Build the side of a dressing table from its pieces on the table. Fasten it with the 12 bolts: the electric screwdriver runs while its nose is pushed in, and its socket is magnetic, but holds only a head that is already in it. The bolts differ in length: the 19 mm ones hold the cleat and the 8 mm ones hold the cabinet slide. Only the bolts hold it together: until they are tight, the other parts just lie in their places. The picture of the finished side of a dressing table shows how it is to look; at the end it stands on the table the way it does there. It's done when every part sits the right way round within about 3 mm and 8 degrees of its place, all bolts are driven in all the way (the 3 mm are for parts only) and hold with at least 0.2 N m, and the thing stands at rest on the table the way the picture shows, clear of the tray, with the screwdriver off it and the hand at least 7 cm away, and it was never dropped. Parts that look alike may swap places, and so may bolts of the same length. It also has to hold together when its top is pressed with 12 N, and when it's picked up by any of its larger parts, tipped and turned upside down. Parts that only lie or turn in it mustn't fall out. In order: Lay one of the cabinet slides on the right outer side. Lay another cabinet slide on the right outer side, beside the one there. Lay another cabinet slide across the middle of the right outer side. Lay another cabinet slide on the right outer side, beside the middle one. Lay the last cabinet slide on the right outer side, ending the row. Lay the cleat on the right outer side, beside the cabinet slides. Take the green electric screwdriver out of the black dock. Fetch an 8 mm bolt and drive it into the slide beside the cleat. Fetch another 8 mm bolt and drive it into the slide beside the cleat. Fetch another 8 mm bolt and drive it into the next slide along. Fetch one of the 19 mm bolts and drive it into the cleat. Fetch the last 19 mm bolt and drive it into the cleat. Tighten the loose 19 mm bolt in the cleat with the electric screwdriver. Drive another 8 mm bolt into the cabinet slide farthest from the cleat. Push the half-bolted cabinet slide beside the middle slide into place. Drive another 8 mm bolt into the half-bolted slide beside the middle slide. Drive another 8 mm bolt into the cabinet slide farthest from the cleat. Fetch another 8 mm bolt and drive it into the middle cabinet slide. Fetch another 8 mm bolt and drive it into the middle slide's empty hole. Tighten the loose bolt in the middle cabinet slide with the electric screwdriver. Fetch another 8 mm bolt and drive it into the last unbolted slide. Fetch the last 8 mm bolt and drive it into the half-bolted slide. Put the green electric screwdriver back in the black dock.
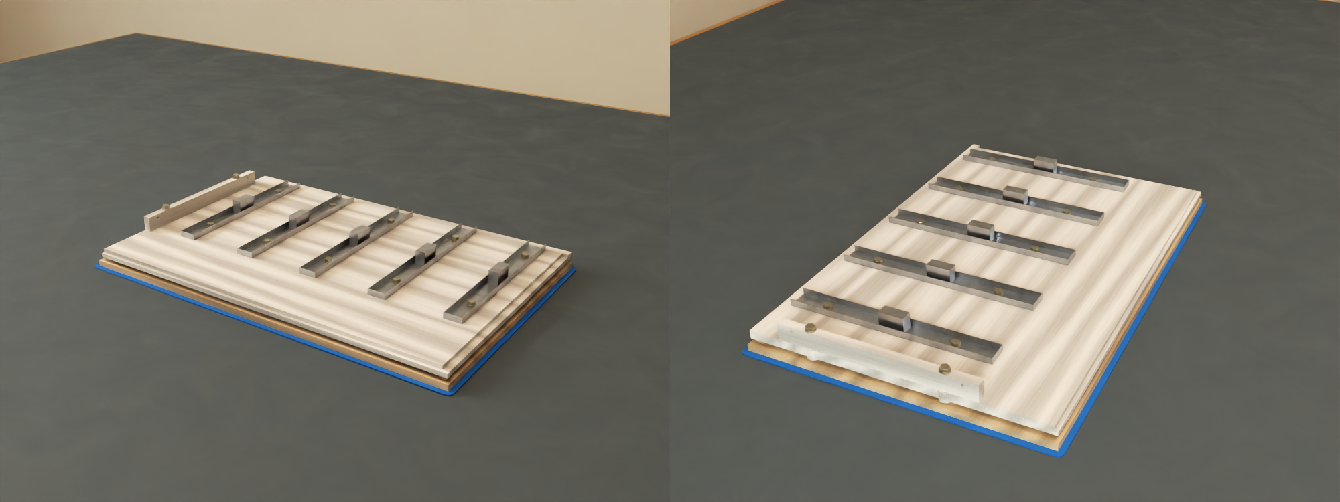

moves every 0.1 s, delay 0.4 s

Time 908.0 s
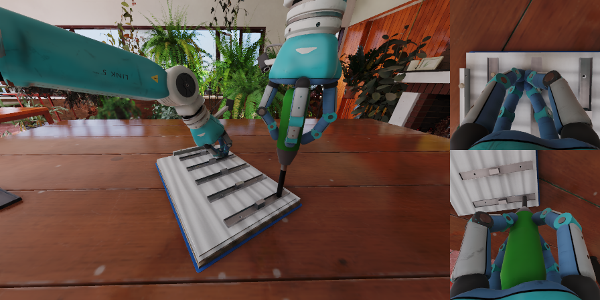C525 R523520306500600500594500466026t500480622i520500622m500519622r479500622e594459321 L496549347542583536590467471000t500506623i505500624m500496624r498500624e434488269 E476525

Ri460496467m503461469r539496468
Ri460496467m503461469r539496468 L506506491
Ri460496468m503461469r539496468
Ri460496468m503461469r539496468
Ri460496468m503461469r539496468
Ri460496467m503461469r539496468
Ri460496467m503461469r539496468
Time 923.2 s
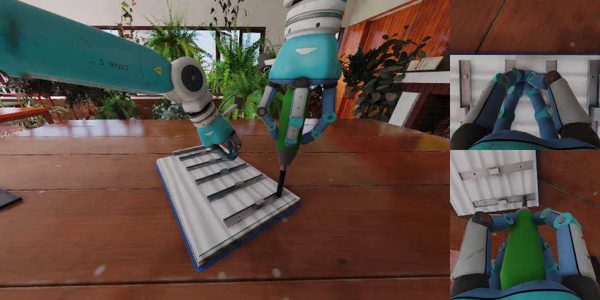C525 R523520306500600501594500466026t500480622i520500622m500519622r479500622e594459321 L501547339544585529589463473000t500506623i505500624m500496624r497500624e433486269 E476525

Ri460497468m503461468r539497468
Ri460497468m503461469r539497468
Ri460497468m503461469r539497468
Ri460497468m503461468r539497468
Ri460497468m503461468r539497468
Ri460497468m503461468r539497468
Ri460497468m503461469r539497468
Ri460497468m503461469r539497468
Ri460497468m503461468r539497468
Ri460497468m503461468r539497468
Ri460497468m503461468r539497468 L499498500
Ri460497468m503461469r539497468 L499498501
Ri460497468m503461469r539497468 L499499502
Ri460497468m503461468r539497468 L500499501
Ri460497468m503461468r539497468 L499498501
Ri460497468m503461469r539497468
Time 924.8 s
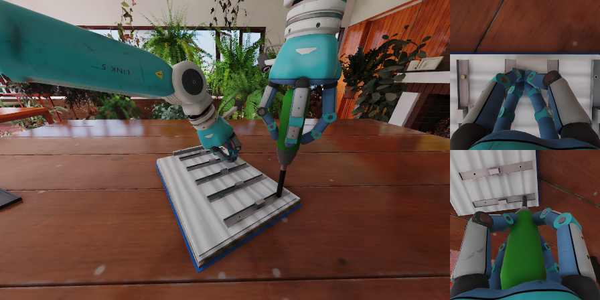C525 R523520306500600501594500466026t500480622i520500622m500519622r479500622e594459321 L501548339544585529589463473000t500506623i505500624m500496624r497500624e433487269 E476525

Ri460497468m503461468r539497468
Ri460497468m503461468r539497468
Ri460497468m503461468r539497468
Ri460497468m503461468r539497468
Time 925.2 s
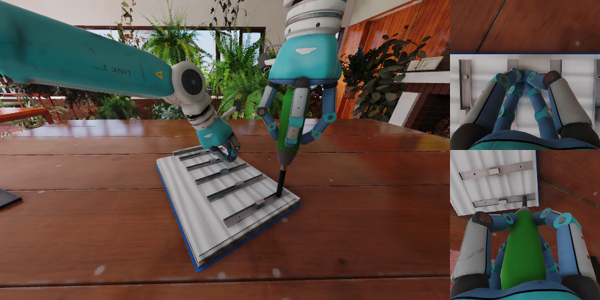C525 R523520306500600501594500466026t500480622i520500622m500519622r479500622e594459321 L501548340544585528589463473000t500506623i505500624m500496624r497500624e434487269 E476525

Ri460497468m503461468r539497468
Ri460497468m503461468r539497468
Ri460497468m503461468r539497468
Ri460497468m503461468r539497468
Ri460497468m503461468r539497468 L500499500
Ri460497468m503461468r539497468
Ri460497468m503461468r539497468 L500499501
Ri460497468m503461468r539497468
Ri460497468m503461468r539497468
Ri460497468m503461468r539497468
Ri460497468m503461468r539497468
Ri460497468m503461468r539497468
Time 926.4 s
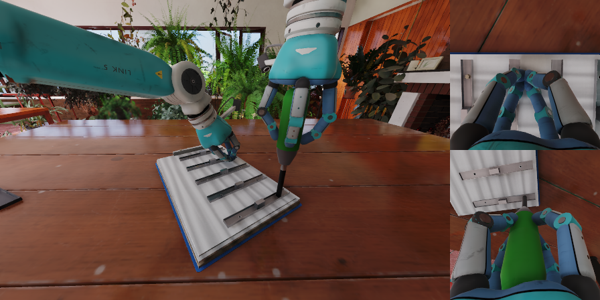C525 R523520306500600501594500466026t500480622i520500622m500519622r479500622e594459321 L501548341544585529589463473000t500506623i505500624m500496624r497500624e434487269 E476525

Ri460497468m503461468r539497468
Ri460497468m503461468r539497468
Ri460497468m503461468r539497468
Ri460497468m503461468r539497468
Ri460497468m503461468r539497468
Ri460497468m503461468r539497468 L499499501
Ri460497468m503461468r539497468
Ri460497468m503461468r539497468
Ri460497468m503461468r539497468
Ri460497468m503461468r539497468
Ri460497468m503461468r539497468
Ri460497468m503461468r539497468
Ri460497468m503461468r539497468
Ri460497468m503461468r539497468
Ri460497468m503461468r539497468
Ri460497468m503461468r539497468
Ri460497468m503461468r539497468 L499500501
Ri460497468m503461468r539497468 L499500502
Ri460497468m503461468r539497468
Ri460497468m503461468r539497468
Ri460497468m503461468r539497468
Ri460497468m503461468r539497468
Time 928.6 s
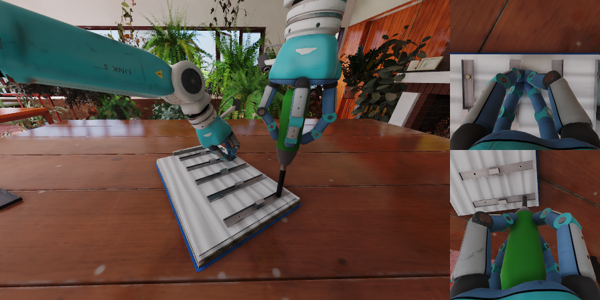C525 R523520306500600501594500466026t500480622i520500622m500519622r479500622e594459321 L500548341545585529589463473000t500506623i505500624m500496624r497500624e434487269 E476525

Ri460497468m503461468r539497468
Ri460497468m503461468r539497468
Ri460497468m503461468r539497468
Ri460497468m503461468r539497468
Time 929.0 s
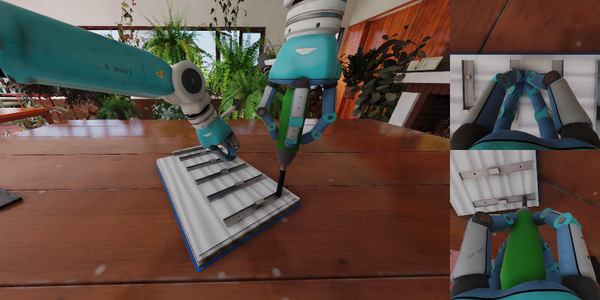C525 R523520306500600501594500466026t500480622i520500622m500519622r479500622e594459321 L501548341545585528589463473000t500506623i505500624m500496624r497500624e434487269 E476525

Ri460497468m503461468r539497468
Ri460497468m503461468r539497468 L498500502
Ri460497468m503461468r539497468
Ri460497468m503461468r539497468 L498500502
Ri460497468m503461468r539497468
Ri460497468m503461468r539497468 L498500502
Ri460497468m503461468r539497468
Ri460497468m503461468r539497468
Ri460497468m503461468r539497468 L498500502
Ri460497468m503461468r539497468
Ri460497468m503461468r539497468
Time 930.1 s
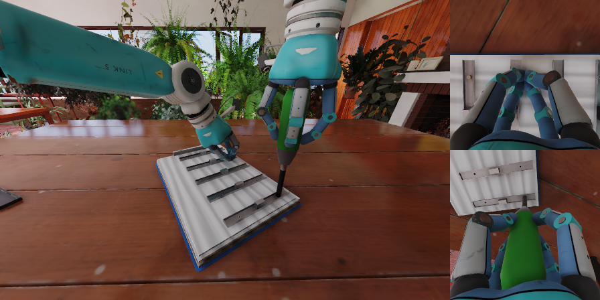C525 R523520306500600501594500466026t500480622i520500622m500519622r479500622e594459321 L500548341545585528589463472000t500506623i505500624m500496624r497500624e434487269 E476525

Ri460497468m503461468r539497468
Ri460497468m503461468r539497468
Ri460497468m503461468r539497468
Ri460497468m503461468r539497468
Ri460497468m503461468r539497468
Ri460497468m503461468r539497468
Ri460497468m503461468r539497468
Ri460497468m503461468r539497468
Ri460497468m503461468r539497468
Ri460497468m503461468r539497468
Ri460497468m503461468r539497468
Ri460497468m503461468r539497468
Ri460497468m503461468r539497468
Ri460497468m503461468r539497468
Ri460497468m503461468r539497468
Ri460497468m503461468r539497468
Ri460497468m503461468r539497468
Ri460497468m503461468r539497468
Ri460497468m503461468r539497468
Ri460497468m503461468r539497468
Ri460497468m503461468r539497468
Ri460497468m503461468r539497468
Ri460497468m503461468r539497468
Ri460497468m503461468r539497468
Ri460497468m503461468r539497468
Ri460497468m503461468r539497468
Ri460497468m503461468r539497468
Ri460497468m503461468r539497468
Ri460497468m503461468r539497468
